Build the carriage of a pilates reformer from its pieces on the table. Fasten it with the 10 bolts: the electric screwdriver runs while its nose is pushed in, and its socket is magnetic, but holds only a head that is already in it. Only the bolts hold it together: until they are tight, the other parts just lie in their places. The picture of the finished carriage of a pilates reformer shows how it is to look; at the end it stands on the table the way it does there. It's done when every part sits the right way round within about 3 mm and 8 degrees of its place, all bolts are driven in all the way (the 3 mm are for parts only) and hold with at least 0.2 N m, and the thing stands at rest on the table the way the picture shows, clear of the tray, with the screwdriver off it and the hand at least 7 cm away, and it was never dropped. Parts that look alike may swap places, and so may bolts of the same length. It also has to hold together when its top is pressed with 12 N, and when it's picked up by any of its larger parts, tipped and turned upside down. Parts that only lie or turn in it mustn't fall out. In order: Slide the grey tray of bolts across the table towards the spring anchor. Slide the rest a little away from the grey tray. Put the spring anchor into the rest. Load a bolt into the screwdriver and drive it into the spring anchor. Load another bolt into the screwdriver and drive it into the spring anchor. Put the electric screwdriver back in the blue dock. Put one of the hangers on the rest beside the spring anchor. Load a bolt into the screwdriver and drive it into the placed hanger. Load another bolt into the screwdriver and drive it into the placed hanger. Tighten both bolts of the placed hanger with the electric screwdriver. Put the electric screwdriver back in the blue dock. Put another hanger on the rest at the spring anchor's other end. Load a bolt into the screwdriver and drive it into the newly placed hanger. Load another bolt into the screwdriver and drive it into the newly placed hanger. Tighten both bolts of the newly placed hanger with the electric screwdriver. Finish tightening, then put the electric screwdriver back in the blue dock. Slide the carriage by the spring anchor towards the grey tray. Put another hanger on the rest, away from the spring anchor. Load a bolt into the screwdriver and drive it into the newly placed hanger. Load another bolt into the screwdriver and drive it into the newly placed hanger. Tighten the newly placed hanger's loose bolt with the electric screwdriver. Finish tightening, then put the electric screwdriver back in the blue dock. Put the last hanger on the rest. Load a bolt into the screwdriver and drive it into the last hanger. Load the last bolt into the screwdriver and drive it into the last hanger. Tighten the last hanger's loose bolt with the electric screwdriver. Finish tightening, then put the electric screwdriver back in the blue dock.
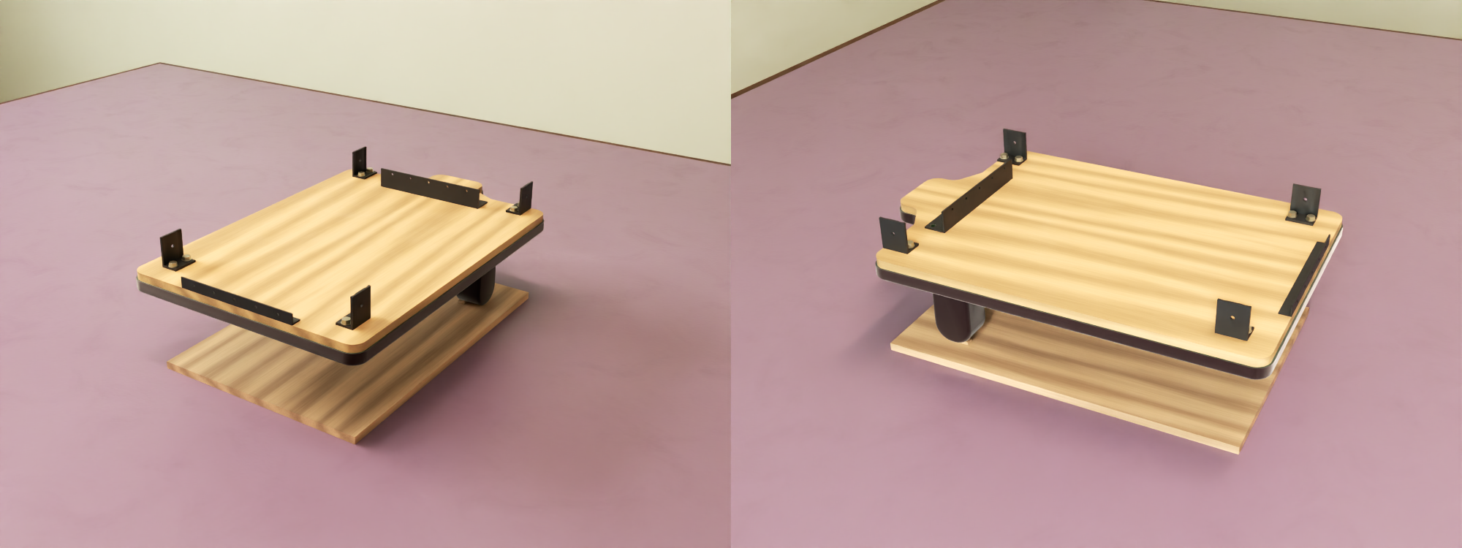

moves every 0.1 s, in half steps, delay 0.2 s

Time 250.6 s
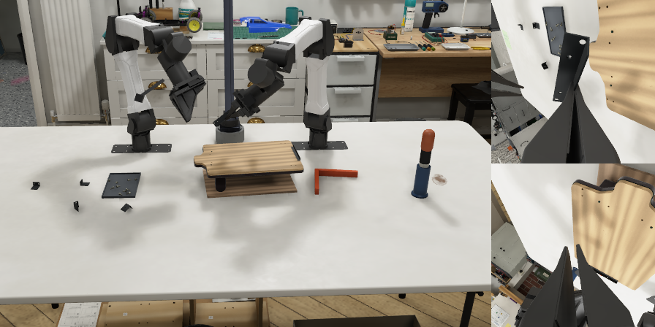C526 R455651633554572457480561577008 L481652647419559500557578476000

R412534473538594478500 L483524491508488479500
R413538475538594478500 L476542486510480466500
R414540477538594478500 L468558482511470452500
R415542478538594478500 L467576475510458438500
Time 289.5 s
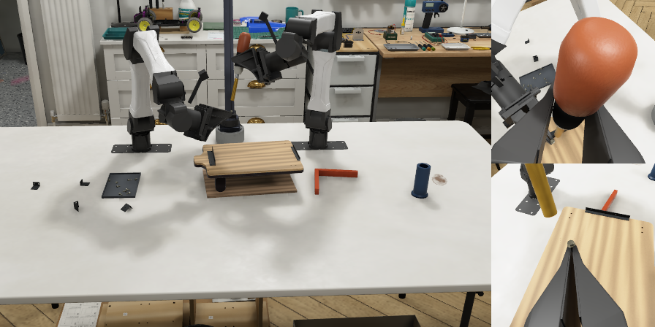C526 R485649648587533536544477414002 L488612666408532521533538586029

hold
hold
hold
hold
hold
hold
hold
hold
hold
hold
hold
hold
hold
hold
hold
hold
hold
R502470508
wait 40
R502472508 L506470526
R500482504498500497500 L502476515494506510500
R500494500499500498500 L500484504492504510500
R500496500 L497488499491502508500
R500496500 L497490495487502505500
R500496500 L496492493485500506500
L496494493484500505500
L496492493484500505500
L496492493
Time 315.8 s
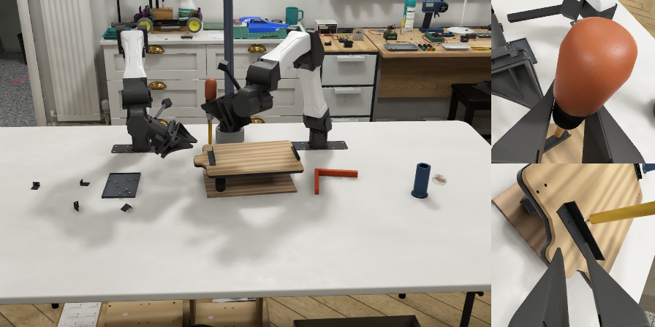C526 R458673644585553502553416485017 L467642651418540541547506588029

hold
hold
hold
hold
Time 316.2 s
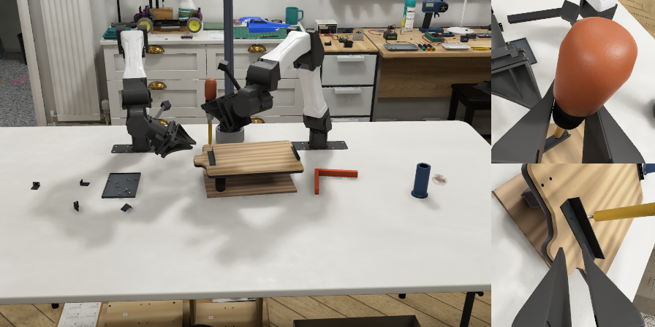C526 R458674643584554501553416490017 L467642651418540541547506588029

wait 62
R494518494501502506500 L491470501
R501510495510502506500 L493478500502504511500
R508500490521506508500 L495484499500502507500
R512496481535510512500 L496486500
R515488470549518515500 L496486500498504508500
R517488462562524519500 L496488500
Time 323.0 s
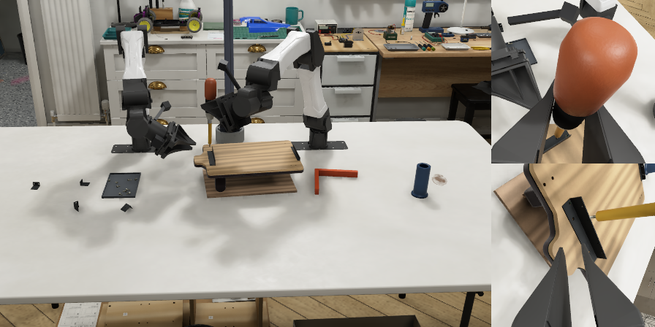C526 R458675643584554502554417488017 L467642651418540541547506588029

R519492461574528523500 L496490500
R519496461584532527500 L495498499500504507500
R519498461588534531500 L492506495501504506500
R518500464590534535500 L491512493503502505500
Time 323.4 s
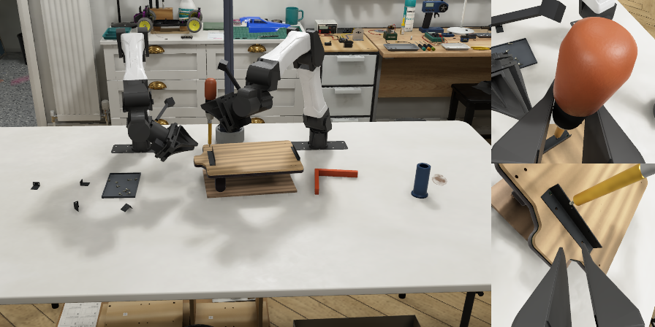C526 R460672637582557507556423468017 L467642651418540541547506588029

R520504467589534536500 L490516492505502504500
R518510471584532536500 L490514492505502504500
R516512479576530534500 L490514492505502504500
R511514487564524529500 L491512493
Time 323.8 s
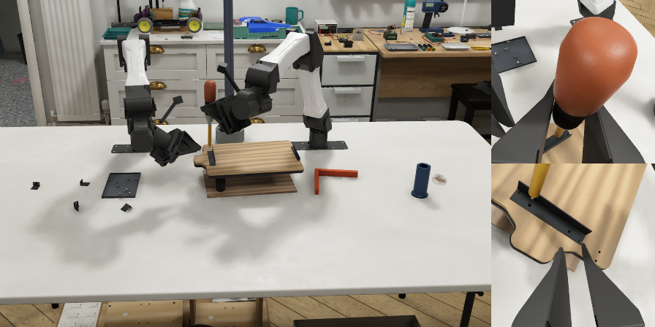C526 R464671629576562518556450434017 L466644650418540542547505588029

R508512493549518524500 L491508493503502505500
R504510500536512518500
R504510502 L495500496
hold
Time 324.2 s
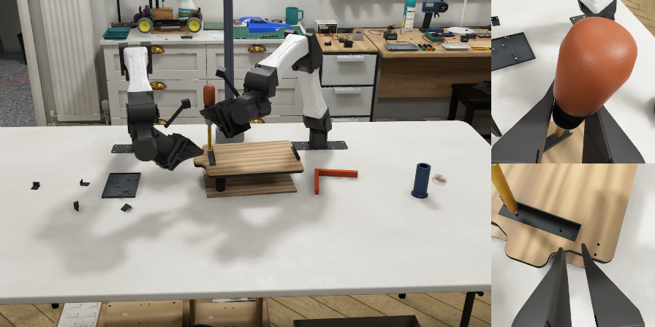C526 R465672626573564525552472419017 L466647650419540542547503588029

hold
hold
hold
hold
